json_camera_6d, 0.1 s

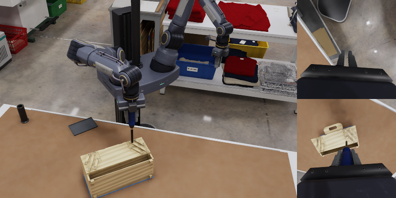R -73 88 1248, -2 78 62, 97 -13 19, 30. L 402 -197 1681, -3 79 61, 67 -44 60, 11. Base. Camera 1186, 2 -79 -62
{"right": {"position": [-0.073, 0.088, 1.248], "rotation": [-0.229, -0.606, 0.762, 0.973, -0.129, 0.189], "gripper": 0.030}, "left": {"position": [0.402, -0.197, 1.681], "rotation": [-0.738, -0.431, 0.518, 0.674, -0.438, 0.595], "gripper": 0.011}, "base": [0.000, 0.000, 0.000]}

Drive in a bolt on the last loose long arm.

{"right": {"position": [-0.112, 0.099, 1.223], "rotation": [-0.164, -0.614, 0.772, 0.986, -0.086, 0.142], "gripper": 0.000}, "left": {"position": [0.402, -0.196, 1.681], "rotation": [-0.739, -0.431, 0.518, 0.674, -0.439, 0.595], "gripper": 0.011}, "base": [0.000, 0.000, 0.000]}
